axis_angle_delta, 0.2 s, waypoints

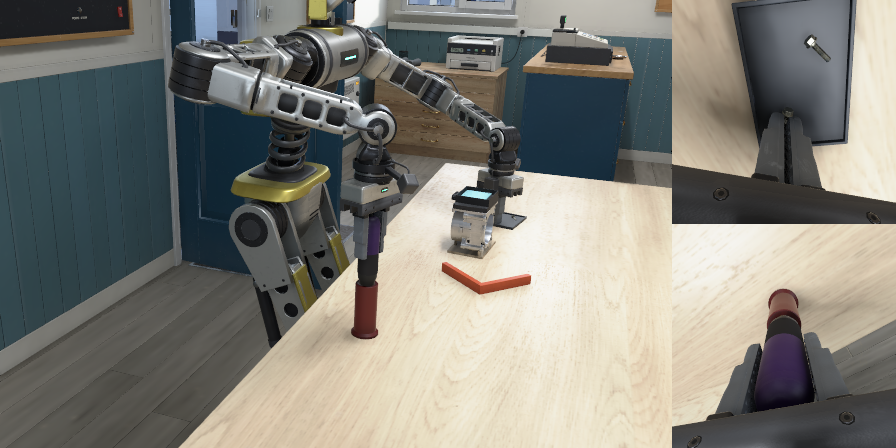R 305 -437 920, -1 -1 -100, -34 -94 1, 35. L 435 268 775, 0 0 -100, 85 -52 0, 3. Base. Camera 616 -1488 1338, -31 89 -33, 94 34 3

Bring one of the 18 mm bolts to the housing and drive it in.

right position: 0.1 0.0 0.0; rotation: 0.79 -0.61 -0.03 0.5; gripper: 2.5
left position: 0.0 0.0 -0.1; rotation: -0.47 0.82 -0.31 0.2; gripper: 0.0
base: 0.0 0.0 0.0
